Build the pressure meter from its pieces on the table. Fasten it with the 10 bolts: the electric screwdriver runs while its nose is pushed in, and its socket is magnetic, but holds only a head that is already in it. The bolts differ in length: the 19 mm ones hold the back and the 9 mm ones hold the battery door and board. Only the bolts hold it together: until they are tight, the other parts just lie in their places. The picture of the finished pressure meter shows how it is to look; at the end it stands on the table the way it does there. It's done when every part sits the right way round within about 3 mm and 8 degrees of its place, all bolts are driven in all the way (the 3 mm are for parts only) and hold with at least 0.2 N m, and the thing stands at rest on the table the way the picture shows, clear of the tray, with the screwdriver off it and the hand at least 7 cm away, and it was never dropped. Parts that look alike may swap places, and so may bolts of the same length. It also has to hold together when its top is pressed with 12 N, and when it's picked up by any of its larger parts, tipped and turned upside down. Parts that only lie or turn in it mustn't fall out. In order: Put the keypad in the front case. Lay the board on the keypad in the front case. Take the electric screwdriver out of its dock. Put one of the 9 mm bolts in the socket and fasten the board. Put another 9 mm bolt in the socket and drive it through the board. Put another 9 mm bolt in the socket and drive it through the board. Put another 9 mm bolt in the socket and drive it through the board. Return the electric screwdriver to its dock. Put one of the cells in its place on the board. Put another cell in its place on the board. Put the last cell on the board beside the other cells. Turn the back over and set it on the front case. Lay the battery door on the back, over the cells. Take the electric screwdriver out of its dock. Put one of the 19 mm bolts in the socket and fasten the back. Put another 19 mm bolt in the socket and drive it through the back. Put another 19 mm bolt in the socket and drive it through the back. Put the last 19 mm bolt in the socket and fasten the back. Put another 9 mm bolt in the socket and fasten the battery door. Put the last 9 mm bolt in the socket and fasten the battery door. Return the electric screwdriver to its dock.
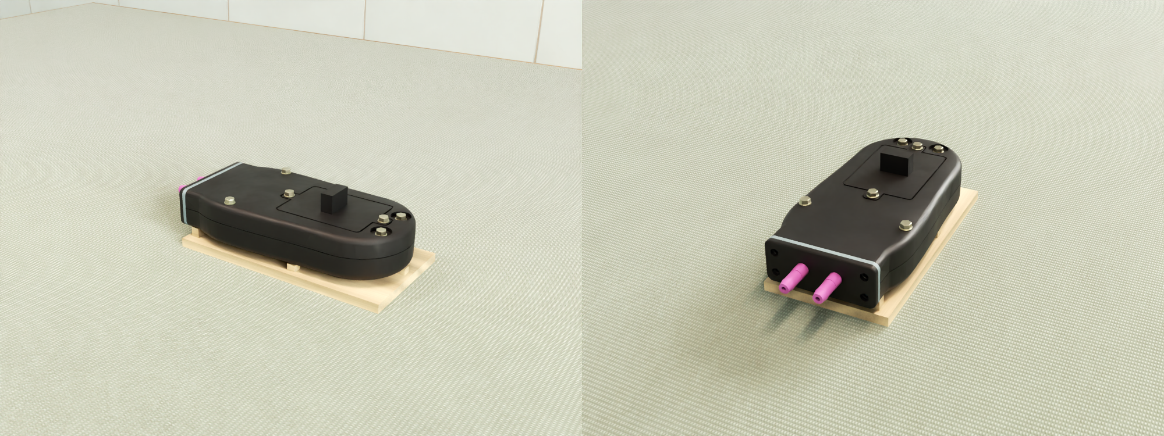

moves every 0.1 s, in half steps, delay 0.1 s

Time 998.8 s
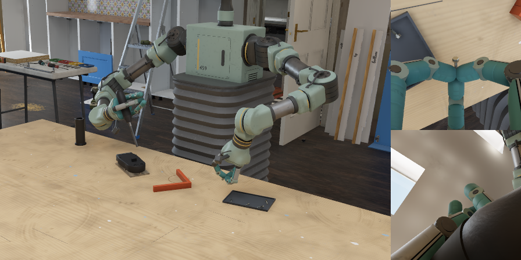C517 R452612700571455446563505578026t500527635i513513655m484508656e410622799 L525661639473591532411463529000t500509631i507496631m493496631e601586649

R564464453500462520500t501508493 L421482532490578555500
R566464454498464521500t501508493m501495499 L421484532487578558500
R566464454498464521500t501508493i500497500 L419484532483576558500
R566464452498464521500t501508493 L419484532481574561500
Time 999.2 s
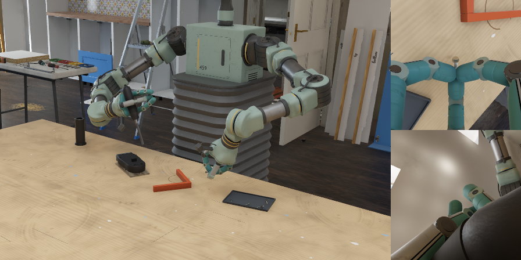C517 R462607693584462461545511588024t500527635i512512655m485508655e408618784 L512658644464584541444445562000t500509631i507496631m493496631e595589648

R566464452498462521500t501508493e509450378 L419486534480572563500
R566464450500462520500t501508493i499496500m500497500 L421484532480570563500
R568464450498464521500t501508493 L421486532476566566500
R568464452498464521500t501508493i499497500 L419484532474564566500
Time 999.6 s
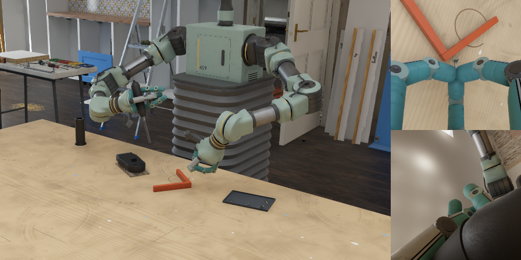C517 R472603686593470480526516595025t500527635i513512655m485508656e410611766 L500656648455575549491442581000t500509631i507496631m493496631e588594648

R568466452498464521500t501508493 L414484539474560566500
R563472455498466521500t501508493i500497500m500497500 L412482550479552557500
R552486461499472516500t501508493i500497500m499497500 L416482561485534540500
R537504472498482513500t501508493i501497500m499498500 L427482565490518522500
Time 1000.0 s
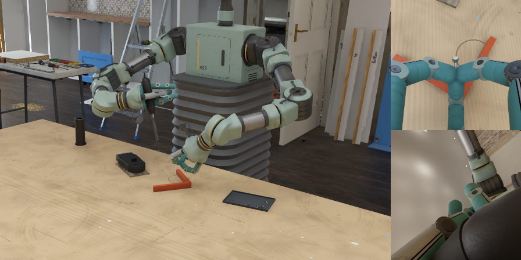C517 R483599678598481500504518598029t500527635i515514656m482509656e417603748 L485654655448564556537458583000t500509631i507496631m493496631e580600648

R523520483t501508493i499496499m501496499 L443484560
R513524493499496504500t501508493i497495499m503495499 L460488547
Rt501508493i496494499 L475490529
R504508501t501508493i498495499m503495498 L489494514
